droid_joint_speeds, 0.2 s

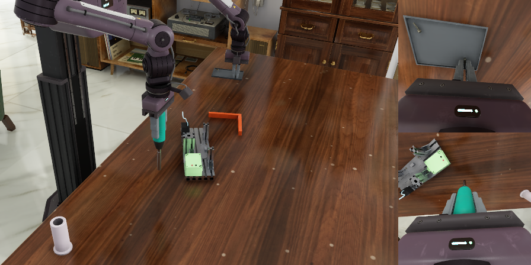R joints 109 58 -124 106 -70 5 -44, 455 -301 212, 0 0 -100, 0 -100 0, 36. L joints 69 60 -116 51 -47 16 13, 438 568 15, 0 0 -100, 98 21 0, 5. Torso joints 805. Base. Camera 908 -1225 873, -28 79 -54, 93 36 4

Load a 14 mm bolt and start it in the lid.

[0.00, 0.00, 0.00, 0.00, 0.00, 0.00, 0.00, 0.76, -0.01, 0.00, 0.00, -0.01, 0.01, 0.01, -0.01, 0.93, 0.000, 0.000, 0.000, 0.00]
